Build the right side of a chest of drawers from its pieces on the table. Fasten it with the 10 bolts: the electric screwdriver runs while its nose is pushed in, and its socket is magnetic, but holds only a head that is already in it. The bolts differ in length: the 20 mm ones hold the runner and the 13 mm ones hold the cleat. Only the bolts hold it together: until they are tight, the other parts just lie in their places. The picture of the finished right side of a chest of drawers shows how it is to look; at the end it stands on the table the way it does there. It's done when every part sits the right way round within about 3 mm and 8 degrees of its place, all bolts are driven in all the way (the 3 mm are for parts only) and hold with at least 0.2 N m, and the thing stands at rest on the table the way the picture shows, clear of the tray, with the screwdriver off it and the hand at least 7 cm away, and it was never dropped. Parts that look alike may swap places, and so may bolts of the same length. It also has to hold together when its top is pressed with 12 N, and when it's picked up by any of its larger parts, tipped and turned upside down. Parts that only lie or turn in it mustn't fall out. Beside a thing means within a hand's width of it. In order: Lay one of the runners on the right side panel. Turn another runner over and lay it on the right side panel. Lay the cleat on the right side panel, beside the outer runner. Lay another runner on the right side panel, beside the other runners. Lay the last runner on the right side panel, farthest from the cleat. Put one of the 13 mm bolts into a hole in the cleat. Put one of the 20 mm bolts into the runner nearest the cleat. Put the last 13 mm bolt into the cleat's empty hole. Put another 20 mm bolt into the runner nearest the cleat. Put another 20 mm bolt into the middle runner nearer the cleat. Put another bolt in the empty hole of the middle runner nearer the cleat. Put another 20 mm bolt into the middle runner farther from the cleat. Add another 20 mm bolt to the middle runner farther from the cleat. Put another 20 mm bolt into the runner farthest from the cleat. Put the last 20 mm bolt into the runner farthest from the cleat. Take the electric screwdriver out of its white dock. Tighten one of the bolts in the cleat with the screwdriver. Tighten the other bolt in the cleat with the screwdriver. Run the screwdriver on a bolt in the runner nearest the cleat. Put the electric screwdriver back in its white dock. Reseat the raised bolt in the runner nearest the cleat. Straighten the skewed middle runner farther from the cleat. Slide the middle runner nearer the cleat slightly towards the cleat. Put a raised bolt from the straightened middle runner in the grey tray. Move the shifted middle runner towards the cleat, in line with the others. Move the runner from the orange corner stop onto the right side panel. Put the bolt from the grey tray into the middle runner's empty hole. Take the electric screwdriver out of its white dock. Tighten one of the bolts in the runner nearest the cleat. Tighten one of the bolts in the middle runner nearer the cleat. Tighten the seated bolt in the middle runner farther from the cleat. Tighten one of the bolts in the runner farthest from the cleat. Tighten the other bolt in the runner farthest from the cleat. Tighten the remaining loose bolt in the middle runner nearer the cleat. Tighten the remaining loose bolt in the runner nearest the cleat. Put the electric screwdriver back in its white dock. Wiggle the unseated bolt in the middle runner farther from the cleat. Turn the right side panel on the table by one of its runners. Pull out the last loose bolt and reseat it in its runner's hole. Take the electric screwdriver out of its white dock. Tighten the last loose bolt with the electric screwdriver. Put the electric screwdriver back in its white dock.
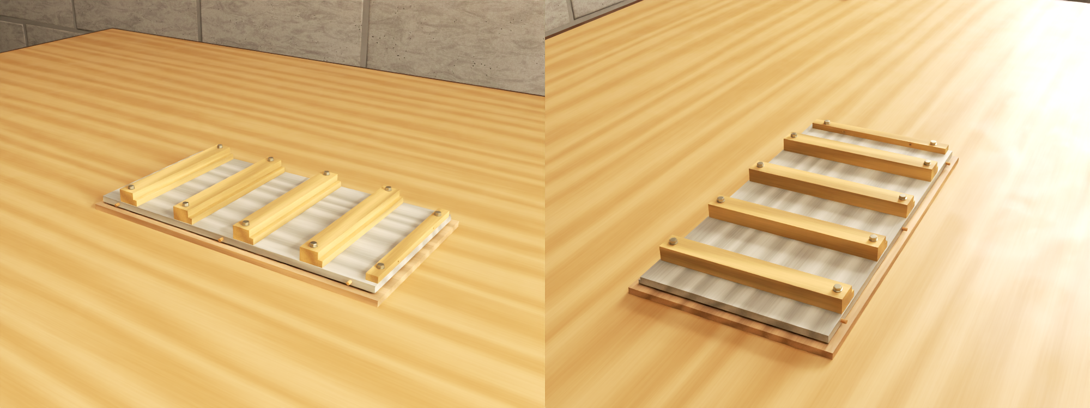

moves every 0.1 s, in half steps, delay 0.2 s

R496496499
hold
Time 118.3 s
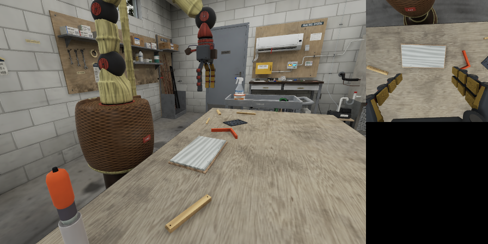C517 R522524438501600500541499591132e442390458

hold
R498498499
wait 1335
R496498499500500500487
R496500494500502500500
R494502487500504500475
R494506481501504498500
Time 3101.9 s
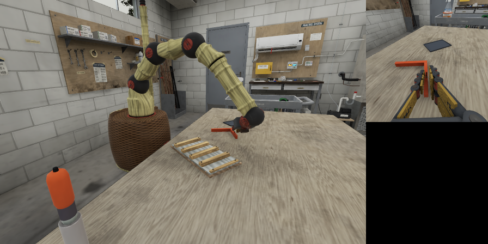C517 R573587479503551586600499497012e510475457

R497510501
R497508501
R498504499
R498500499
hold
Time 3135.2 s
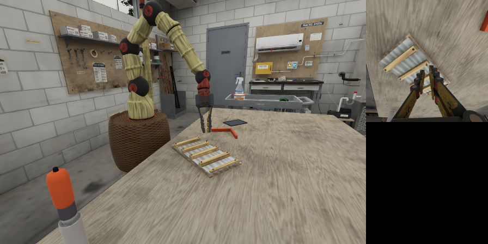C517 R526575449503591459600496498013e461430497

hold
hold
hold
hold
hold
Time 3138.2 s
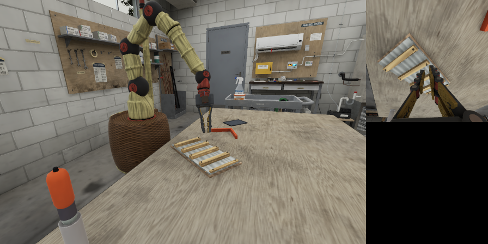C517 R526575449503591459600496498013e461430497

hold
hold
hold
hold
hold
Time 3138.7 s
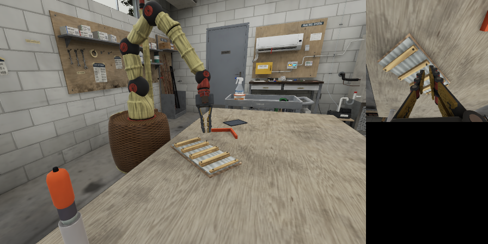C517 R526575449503591459600496498013e461430497

hold
hold
hold
hold
hold
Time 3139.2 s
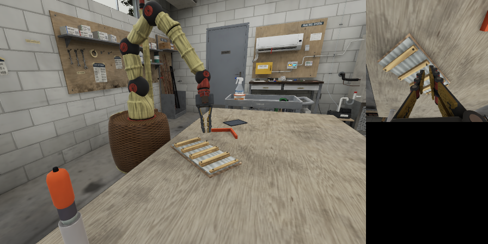C517 R526575449503591459600496498013e461430497

hold
hold
hold
hold
hold
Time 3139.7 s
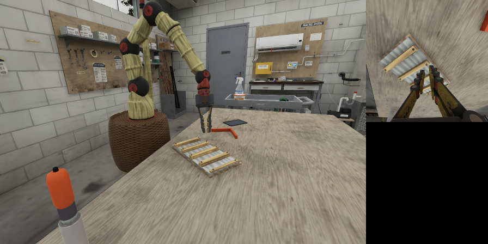C517 R526575449503591459600496498013e461430497

hold
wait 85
R498494499
R498486499e505488498
R498470499e507472498
R498454499e508456497
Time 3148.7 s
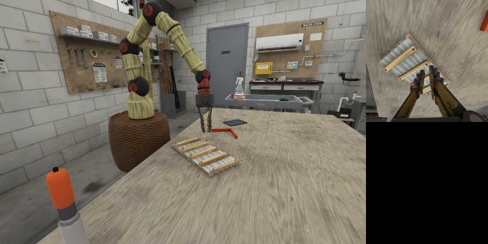C517 R526575449503591459600496498013e461430497

R498444499e505448498
R498438499e505442498
R496436499e505438498
R498436499e508438497
R498442499e508446497
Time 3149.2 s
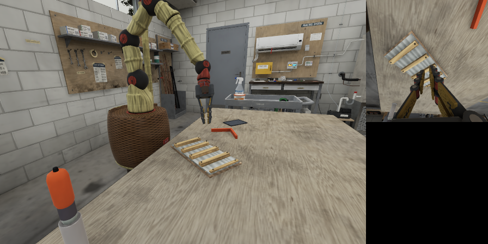C517 R526561449503591459600496498013e461418497

R498452499e505456498
R496468499e505470498
R496484499
hold
hold
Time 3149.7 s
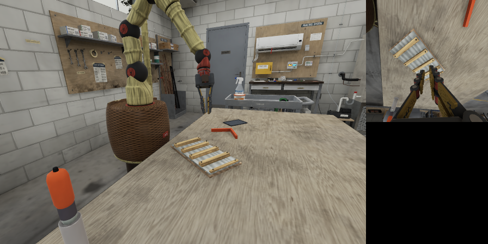C517 R526550449503591459600496498013e461405497

hold
hold
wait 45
R495494496501500498512
R491492490501498498500
R486488480502498501525
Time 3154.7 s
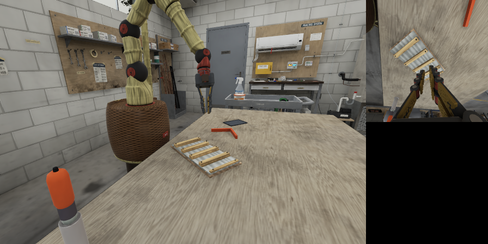C517 R526550449503591459600496498013e461405497

R479482466504496501500
R471476457504494500537
R464470448504494500500
R459466444504494500536
R460466442504494501500
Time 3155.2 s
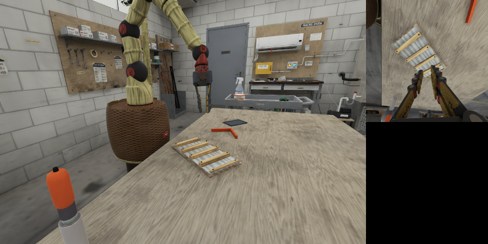C517 R522547443504592461600496501027e457403495

R458468441504492501530
R458470441504492501500
R456468441504494501517
R457468439504494501500
R456472436506492502500
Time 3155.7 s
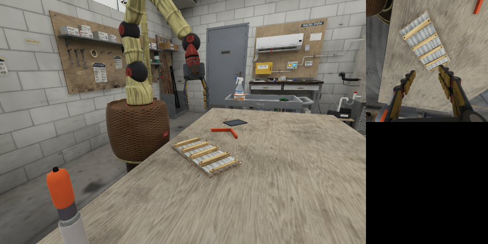C517 R511539427507594466600496508072e448398493

R454480431506492502500
R452486424505492504500
R448490418505490504500
R445494415506490502500
R442496416506490502500
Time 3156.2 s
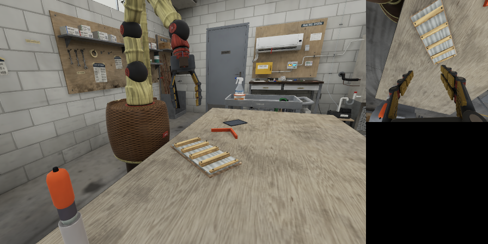C517 R500533409508596472599496515080e445397488

R440498417505490504500
R439498419505488504500
R439500419505488504500
R443500418505490504500
R446500417505490504500
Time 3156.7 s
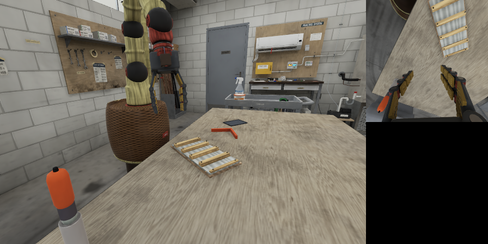C517 R483533384509598480597496526080e444400471

R446498417505490504500
R444496417505490504500
R442494416505490504500
R442490416505490504500
R444490417505490504500
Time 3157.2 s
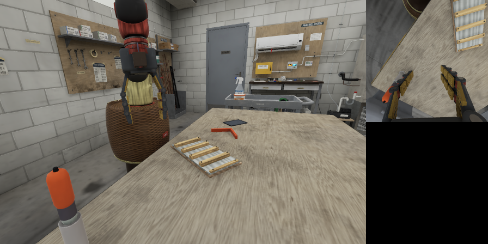C517 R470533363508599487594497534080e442406456

R446488417504490506500
R448488418504490506500
R448486418505490504500
R446486417505490504500
R447488420504490506500
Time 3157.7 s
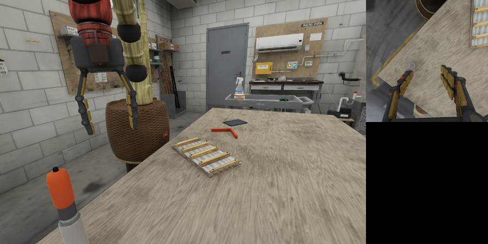C517 R455531340505600494590498543080e439416438

R451492428502490505500
R459498439503492503500
R468504456501494503500
R480510473499496502500
R491510490
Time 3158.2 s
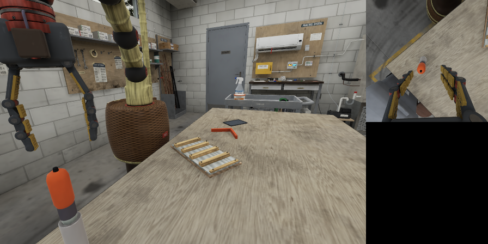C517 R442529319503600500586498551080e434432421

R496506499
hold
hold
hold
hold
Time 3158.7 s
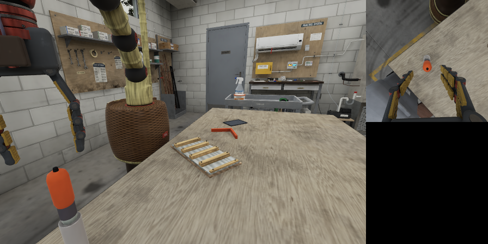C517 R439532315502600500585499553080e434436417

hold
R500496504
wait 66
R499496504500500500492
R499502504
R499508504500500500483
R497520503
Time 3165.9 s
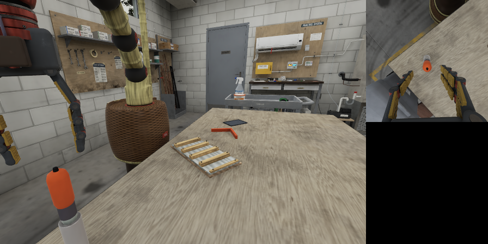C517 R439532315502600500585499553080e434436417

R497528503500500500478
R497538503
R499542504500500500483
R500546506
R500546506
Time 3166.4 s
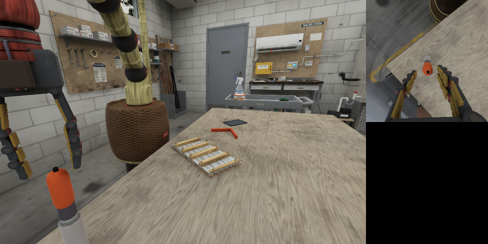C517 R439540315502600500585499553056e434439415

R499544508
R498542506
R499534504
R499526502
R501512503
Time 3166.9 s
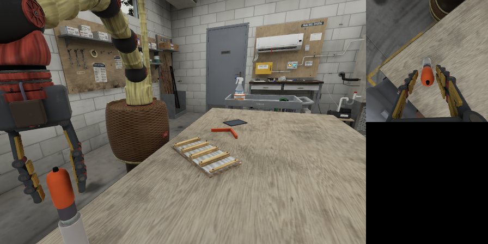C517 R439553316501600501585498553053e434443413

R500506504
hold
hold
R499496502498500499460
R499496502498500499460
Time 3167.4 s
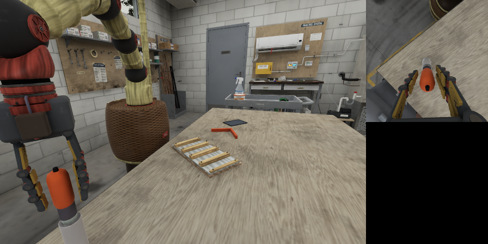C517 R439557316501600500585499553053e434445412

R499496504500500500460
hold
R499496504500500500460
R499496502500500500465
hold
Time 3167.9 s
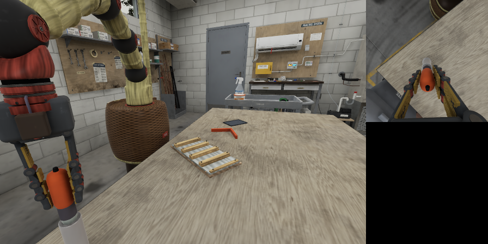C517 R439557316502600500585499553034e434445412

hold
hold
hold
hold
hold
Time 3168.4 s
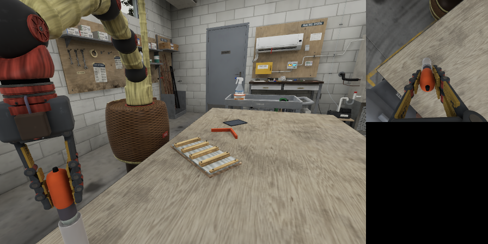C517 R439557316501600500585499553034e434445412

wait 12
R499494504
R499490504
R499484504
R499472504
R500462504
R499448502
R499436502
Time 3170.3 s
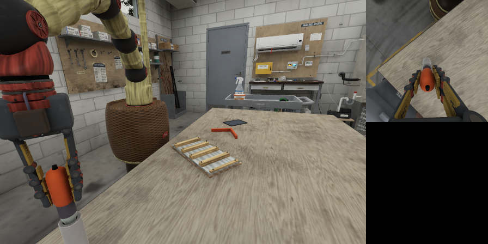C517 R439555316502600500585499553034e434444412

R497428501
R499426502
R500422504
R503420508
R511430521
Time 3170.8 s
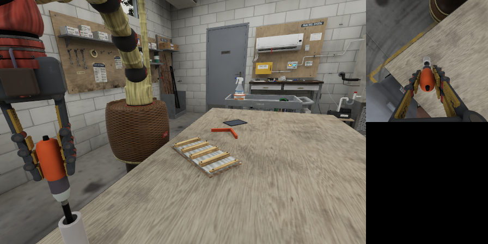C517 R439538316502600500585499553034e434437417

R522444538
R535462558
R548476572
R554490583
R555496587
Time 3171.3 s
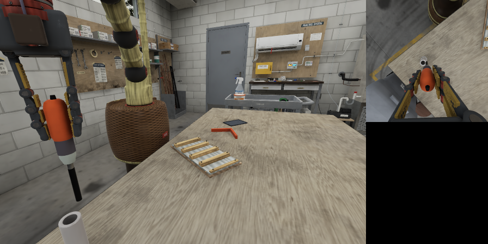C517 R444524323502600500585499553034e436428424

R556502590
R556502590
R557502586
R558500584
R560504585
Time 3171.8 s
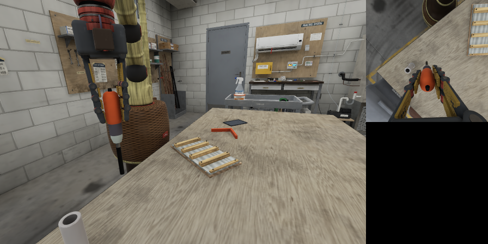C517 R459525345501600499585499553034e441415441

R558508589
R558506590
R555504592
R555502592e518476541
R556504590
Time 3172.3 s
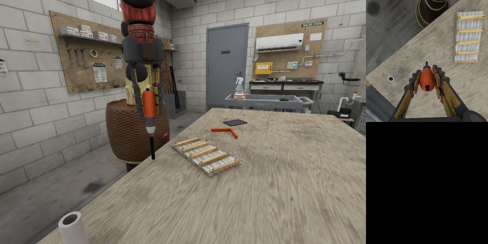C517 R475528368501600500585499553034e446407455

R557502586
R559504587
R560502585
R560502585
R558502584
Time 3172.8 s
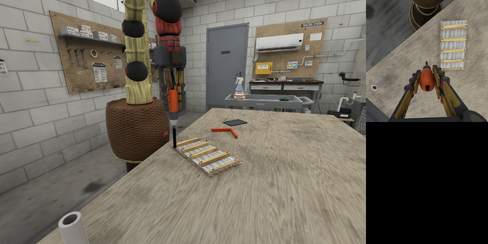C517 R491530391501600499585499553034e450402468

R556504583
R555506585
R557504586
R557502586
R557502586
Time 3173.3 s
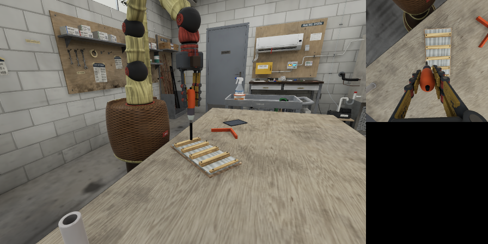C517 R506532413501600500585499553034e453400477

R553510580
R548518572
R538528557
R530534544
R520534531
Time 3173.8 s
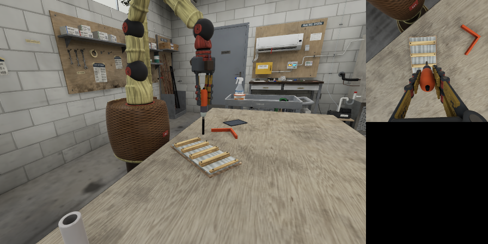C517 R521536435501600499585499553034e458399484

R515530523
R507522515
R505512510
R500502504
hold
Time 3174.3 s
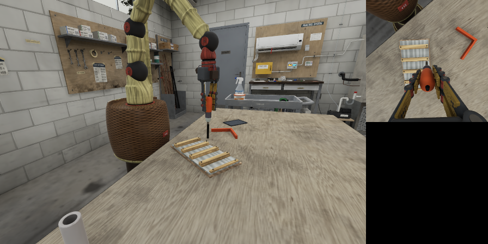C517 R527545443501600500585499553034e464402484

hold
hold
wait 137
R497498503
R493500506
R490502509502500501500
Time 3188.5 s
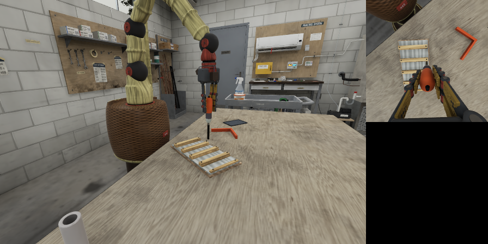C517 R527546444502600500585499553034e464403484

R490504509
R491504507
R494502504
R497500501501500498500
hold
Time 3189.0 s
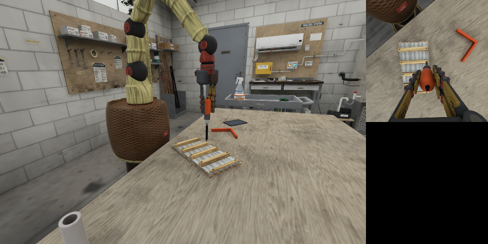C517 R525548446501600501585499553034e465403484

hold
R497496501
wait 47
R498498499
hold
R497498501
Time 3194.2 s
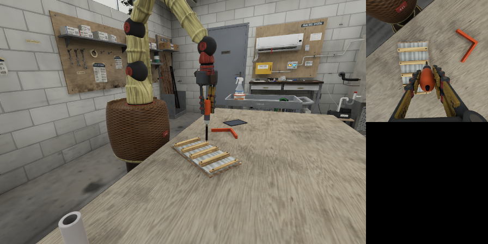C517 R525549446502600501585498553034e465403484

hold
hold
hold
hold
hold
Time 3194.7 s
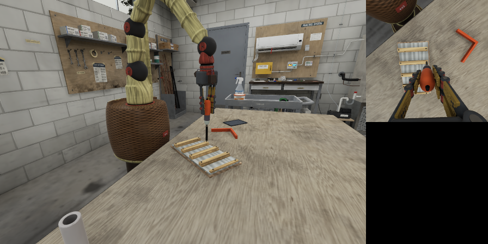C517 R525549446502600501585498553034e465403484

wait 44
R498498499
R498500499
hold
R497502501
hold
R497502501
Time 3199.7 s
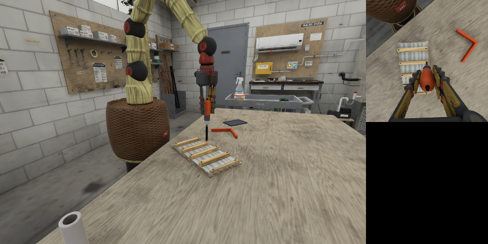C517 R525549446502600502585498553034e465403483

R498502499
hold
R498504499
R497504501
hold
hold
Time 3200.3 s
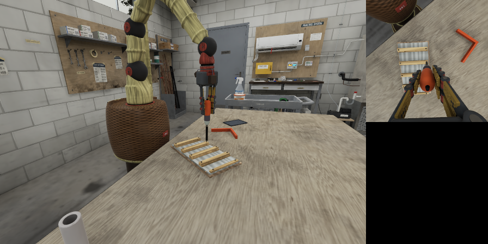C517 R526550446502600502585498553034e465404483

R497502501
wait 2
R497502501
R497504501
hold
R497504501
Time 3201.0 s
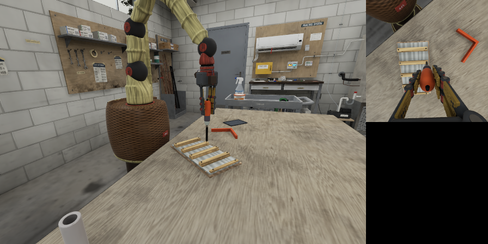C517 R526550446502600501585498553034e466404483

hold
hold
hold
hold
hold
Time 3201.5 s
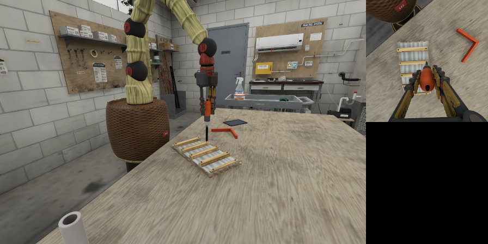C517 R526550446502600501585498553034e466404483

hold
hold
hold
hold
hold
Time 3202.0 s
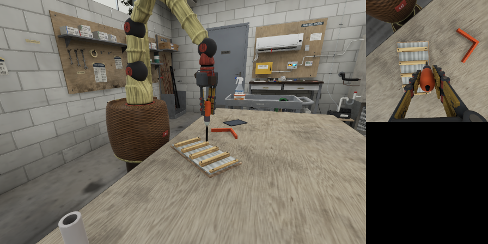C517 R526550446502600501585498553034e466404483

hold
hold
hold
hold
hold
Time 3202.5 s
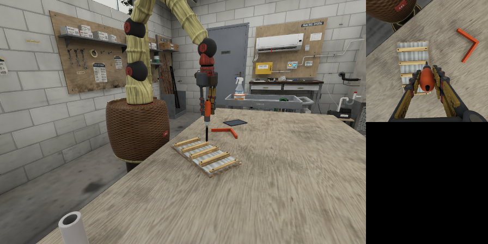C517 R526550446502600501585498553034e466404483

hold
hold
hold
hold
hold
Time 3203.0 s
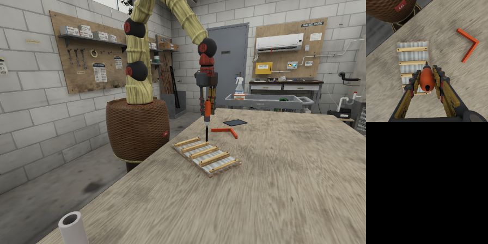C517 R526550446502600501585498553034e466404483

hold
hold
hold
hold
hold
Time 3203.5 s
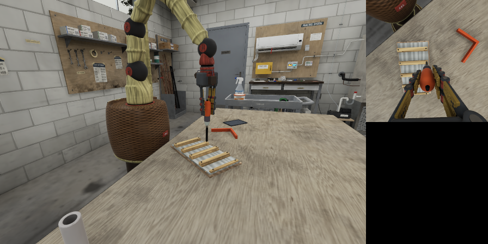C517 R526550446502600501585498553034e466404483

hold
hold
hold
hold
hold
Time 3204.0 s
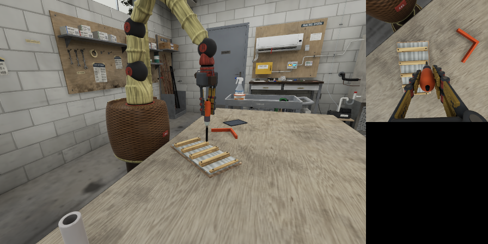C517 R526550446502600501585498553034e466404483

hold
hold
hold
hold
hold
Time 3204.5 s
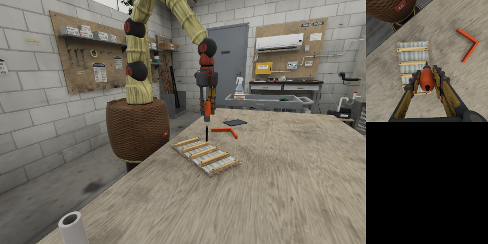C517 R526550446502600501585498553034e466404483

hold
hold
hold
hold
hold
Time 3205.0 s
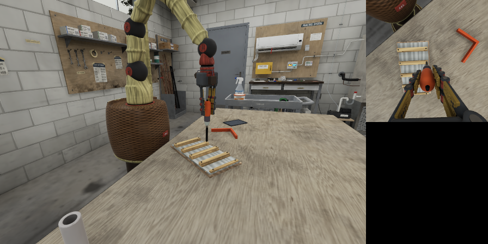C517 R526550446502600501585498553034e466404483

hold
hold
hold
hold
hold
